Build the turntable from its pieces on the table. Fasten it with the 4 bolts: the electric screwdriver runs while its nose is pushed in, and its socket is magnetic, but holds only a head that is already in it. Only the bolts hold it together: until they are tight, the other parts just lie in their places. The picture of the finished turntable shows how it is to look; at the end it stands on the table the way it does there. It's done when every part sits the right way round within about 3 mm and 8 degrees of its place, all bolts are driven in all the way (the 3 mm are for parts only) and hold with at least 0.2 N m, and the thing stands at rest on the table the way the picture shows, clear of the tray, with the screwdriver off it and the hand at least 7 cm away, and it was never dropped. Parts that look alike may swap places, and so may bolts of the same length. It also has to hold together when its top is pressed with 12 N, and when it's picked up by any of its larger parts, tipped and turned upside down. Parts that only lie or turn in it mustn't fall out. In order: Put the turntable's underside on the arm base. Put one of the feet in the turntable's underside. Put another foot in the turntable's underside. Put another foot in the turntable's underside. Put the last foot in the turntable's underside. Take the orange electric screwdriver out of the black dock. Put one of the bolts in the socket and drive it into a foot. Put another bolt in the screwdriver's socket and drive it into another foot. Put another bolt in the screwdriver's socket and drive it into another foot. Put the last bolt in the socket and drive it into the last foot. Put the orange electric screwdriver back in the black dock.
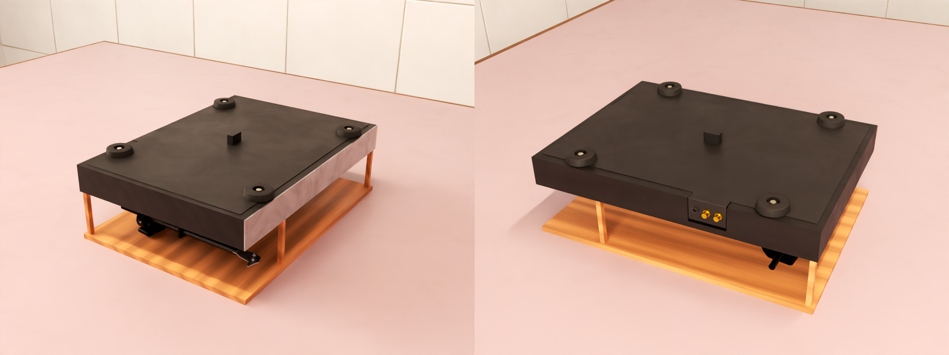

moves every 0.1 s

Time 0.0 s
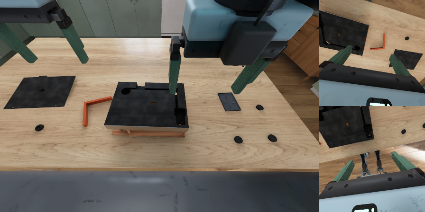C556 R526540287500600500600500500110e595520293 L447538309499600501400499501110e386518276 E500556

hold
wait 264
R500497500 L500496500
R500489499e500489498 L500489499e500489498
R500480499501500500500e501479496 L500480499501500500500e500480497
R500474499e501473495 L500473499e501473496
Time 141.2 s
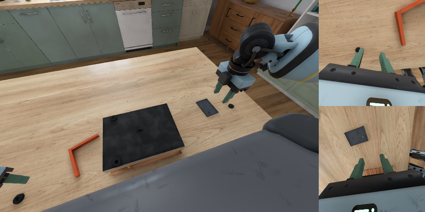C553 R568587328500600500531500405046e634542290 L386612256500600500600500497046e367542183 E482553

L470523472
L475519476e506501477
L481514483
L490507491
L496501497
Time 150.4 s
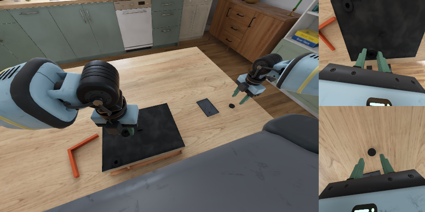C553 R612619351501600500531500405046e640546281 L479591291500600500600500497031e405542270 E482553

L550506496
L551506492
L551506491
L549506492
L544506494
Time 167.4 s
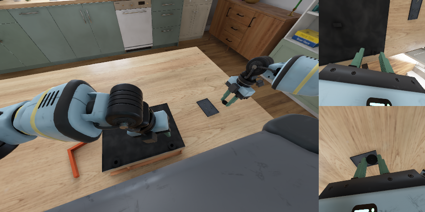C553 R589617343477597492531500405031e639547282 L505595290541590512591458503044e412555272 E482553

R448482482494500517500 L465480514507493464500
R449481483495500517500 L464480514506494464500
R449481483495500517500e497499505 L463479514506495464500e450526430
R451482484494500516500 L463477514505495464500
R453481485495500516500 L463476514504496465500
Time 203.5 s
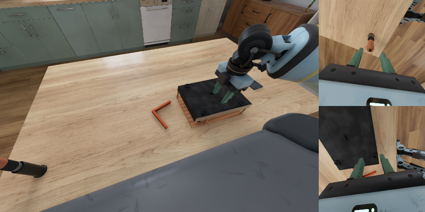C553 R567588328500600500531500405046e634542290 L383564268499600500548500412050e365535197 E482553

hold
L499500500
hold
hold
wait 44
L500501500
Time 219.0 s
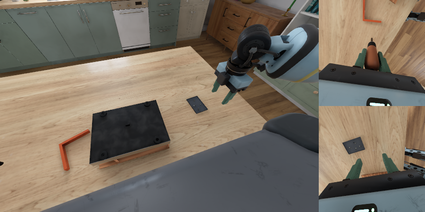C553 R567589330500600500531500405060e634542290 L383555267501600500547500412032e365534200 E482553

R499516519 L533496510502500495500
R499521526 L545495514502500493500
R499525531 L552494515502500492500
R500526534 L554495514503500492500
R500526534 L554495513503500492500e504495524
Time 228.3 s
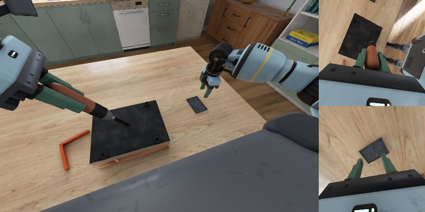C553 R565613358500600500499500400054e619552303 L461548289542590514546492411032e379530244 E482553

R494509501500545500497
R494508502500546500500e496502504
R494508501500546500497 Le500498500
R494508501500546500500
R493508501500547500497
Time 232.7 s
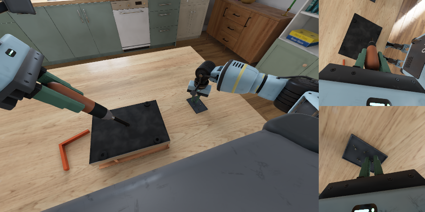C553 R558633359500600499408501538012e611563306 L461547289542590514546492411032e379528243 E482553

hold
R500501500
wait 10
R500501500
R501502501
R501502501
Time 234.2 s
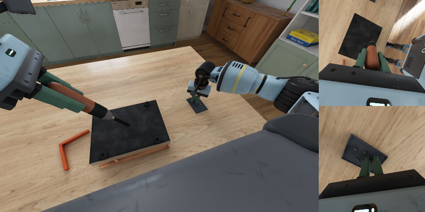C553 R558634359500600500408501538012e611563306 L462547289542590514546492411032e379528243 E482553

R500503500
R500503500
R500503500
R500503500
R500503499
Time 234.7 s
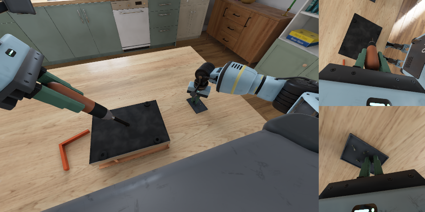C553 R558635359500600500408500538012e611564306 L461547289542590514546493411032e379528243 E482553

R500500500
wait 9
R500500500500500500488
hold
hold
hold
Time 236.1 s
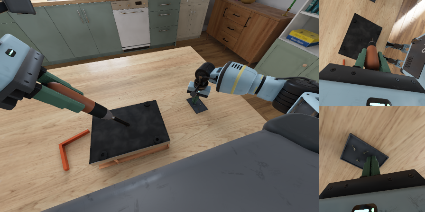C553 R558635359500600500408501538002e611564306 L462547289542590514546492411032e379528243 E482553

R500500499
hold
hold
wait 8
R500497500
R500491500
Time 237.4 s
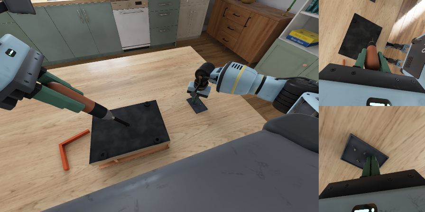C553 R558635359500600499408501538002e611564306 L462547289542590514546492411032e379528243 E482553

R497482498500497501500
R491474493500491504500
R483471485500483507500
R472475475499473511500
R464479468500467513500
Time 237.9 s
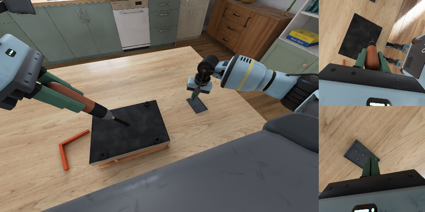C553 R550622353491600498401491514002e615560305 L461547289542590514546492411032e378528243 E482553

R461480465501465515500
R461479466502465516500
R461479467504466516500
R461479466506466517500
R461479464508467517500e500500500
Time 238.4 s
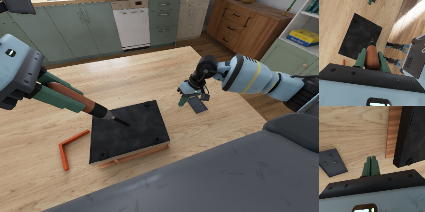C553 R529611334466594491420466451002e616561303 L461547289542590514546492411032e379528243 E482553

R462478465510468518500
R462478467511468518500
R462479468512469519500
R462479468514470520500
R463478466516471520500
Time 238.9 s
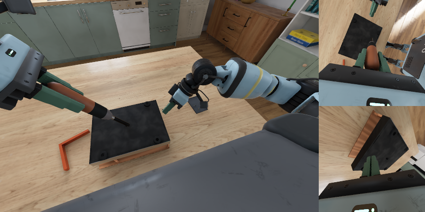C553 R508599317443581483475464410002e613563304 L462547289542590514546492411032e379528243 E482553

R463478466517473520500
R463478467518475520500
R464479468519476521500e484510506
R468485473516480517500
R474499482509488510500
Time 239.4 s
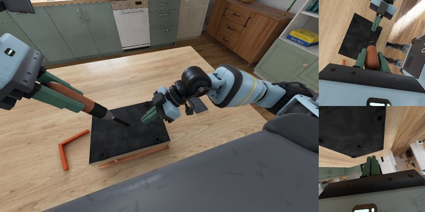C553 R489588299427564477527496404002e605568307 L462547288542590514546492411032e379528243 E482553

R482507490503495504500
R492506496
hold
R501500500
hold
hold
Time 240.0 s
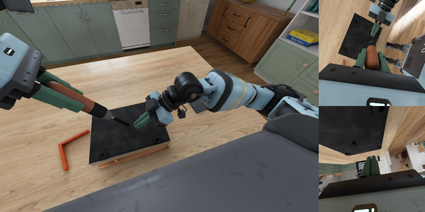C553 R484590297425562476531500405002e601571308 L462547288542590514546492411032e379528243 E482553

hold
hold
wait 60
L505502503
L511505506
L511505505
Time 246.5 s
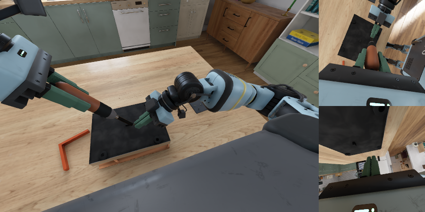C553 R484590297425562476531500405002e601571308 L465548290542590514545492411032e380528245 E482553

L505501503
R500499500
hold
hold
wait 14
L501499500
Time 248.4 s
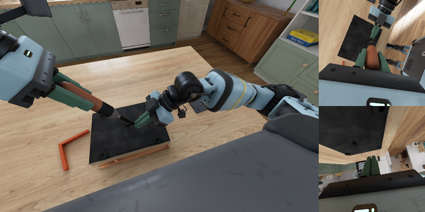C553 R484590297425562476531500405002e601571308 L465549290542590514546492411032e381528246 E482553

hold
L501499500
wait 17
L500500499
L501501499
L501501500
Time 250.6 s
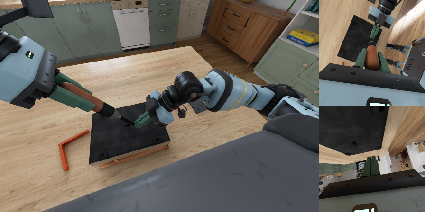C553 R485590297425562476531500405002e601571308 L466549290542590514546493411032e381529246 E482553

L501501500
L502502500
L502503500
L502503500
L502504500
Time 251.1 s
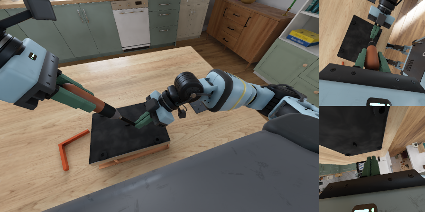C553 R485591297426563476531500405002e601571308 L466550290542590514546493411032e381529246 E482553

L502504500
L503504500
hold
L502503500
hold
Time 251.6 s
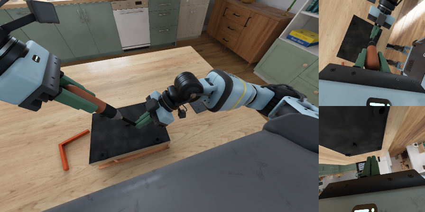C553 R485591297426563476531500405001e601571308 L466550290542590514546493411032e381529247 E482553

hold
L501502500
hold
L501501500498498499500
L501500500497494499500
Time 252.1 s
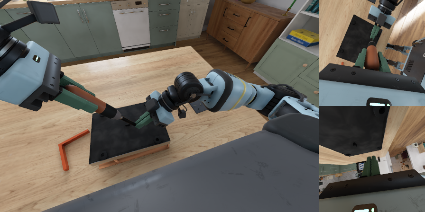C553 R485591297426563476531500405002e601571308 L466551290542590514547492412032e381529247 E482553

L501500500496492498500
L500500499496492498500
L500500499497492498500
L501500499497493499500
L500499500498496499500
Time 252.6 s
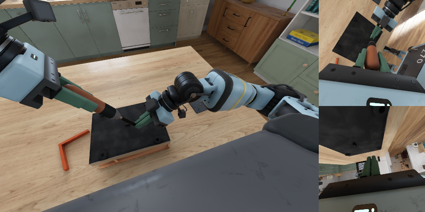C553 R485590297426563476531500405002e601571308 L466550290542590514559486420032e381528246 E482553

L500498499
hold
L500499499
hold
hold
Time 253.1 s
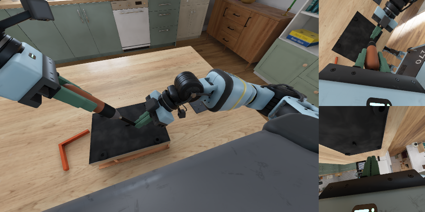C553 R484590297425562476531500405001e601571308 L466550290542590515560485421032e381528246 E482553

L500499500499500500500
hold
hold
hold
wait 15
R500501500500500500515
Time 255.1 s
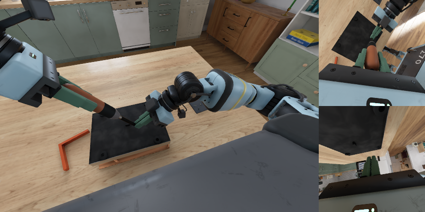C553 R484590297425562476531500405002e601571308 L466550290542590514560485421032e381528246 E482553

R500501500500500500512
hold
hold
hold
hold
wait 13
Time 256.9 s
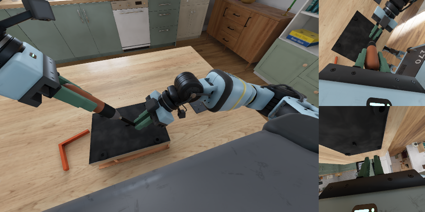C553 R484590297425562476531500405014e601571308 L466550290542590514560484421032e381528246 E482553

hold
hold
hold
hold
hold
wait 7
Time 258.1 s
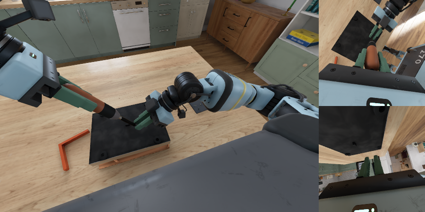C553 R484590297425562476531500405014e601571308 L466550290542590514560484421032e381528246 E482553

hold
hold
R502498500 L499497499
R506494502 L497492498
R514493506502499500500 L501489498500500501500
R524496512506495498500 L514493499499502506500
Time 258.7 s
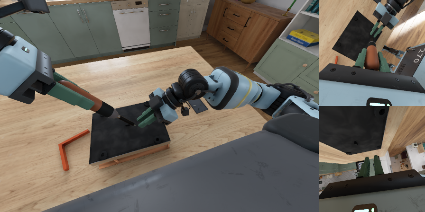C553 R489588299426563476532502405014e604570307 L466547290540591513560485421032e381527246 E482553

R533502519511491496500 L529501500498505511500e529478530
R538511526516486494500 L540509501498506514500
R540518530520483493500 L545514501498506515500
R540521530520481492500 L545515501497506515500
R540521530520480492500 L545513501497506514500
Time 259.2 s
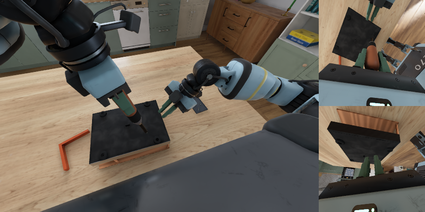C553 R509596313441578479559525423014e615564303 L488553290515599505553496415032e404517265 E482553

R540521531519479491500 L544512500496506514500
R540521531518479491500 L538513500497505512500
R541520531517479491500e508490497 L524516500498504507500
R540520531516478490500 L511515500499502503500
R539519532514477490500 L502508500
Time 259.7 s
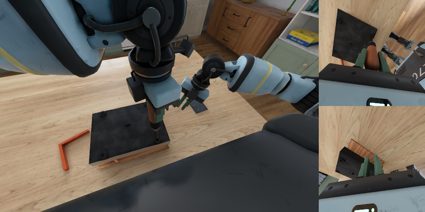C553 R531607330462592487588531463014e620559301 L502561290500600500547500412032e427514275 E482553

R538520532513476489500
R539520532512476489500
R539519531511475489500
R541519531510475488500
R541519531509475488500
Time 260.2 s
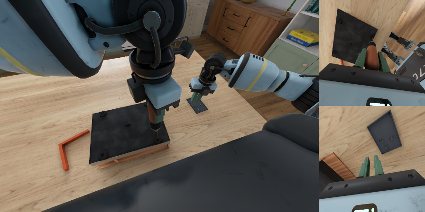C553 R553618347487599494598514511014e620559301 L502561290500600500547500412032e427514275 E482553

R541519530508476488500
R535519525506479490500
R521520516504487493500
R508519507502494497500
R501511501
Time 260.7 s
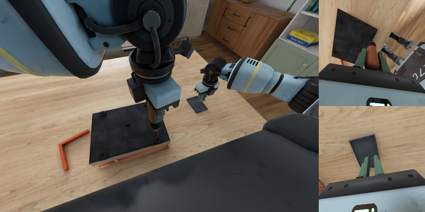C553 R565628356500600499593500537014e618560301 L502561290500600500547500412032e427514275 E482553

hold
hold
hold
hold
hold
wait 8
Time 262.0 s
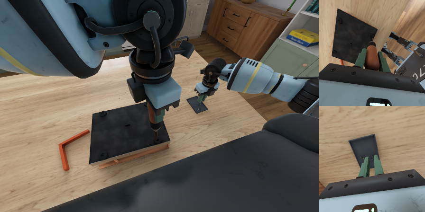C553 R565628356500600500593500537014e619560301 L502561290500600500547500412032e427514275 E482553

hold
hold
hold
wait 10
L501502501
L502509502
